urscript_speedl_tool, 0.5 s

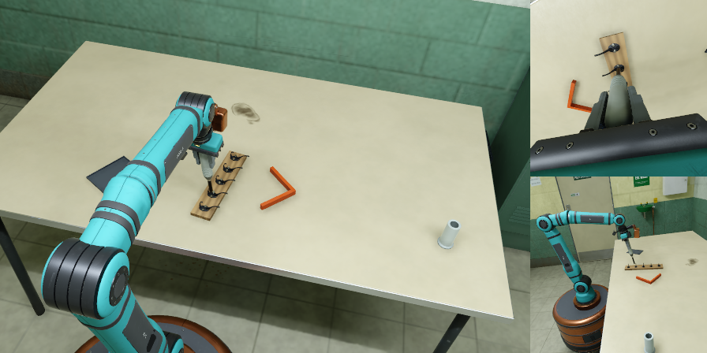R -117 1006 1059, 7 98 19, -94 0 34, 30. Base. Camera 1199, 4 71 71, 100 -5 0

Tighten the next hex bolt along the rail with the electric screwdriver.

speedl(in_tool([-0.066, 0.001, 0.004, 0.00, 0.27, 0.00]), a=5)
rq_move(252)
set_base([0.000, 0.000, 0.000])
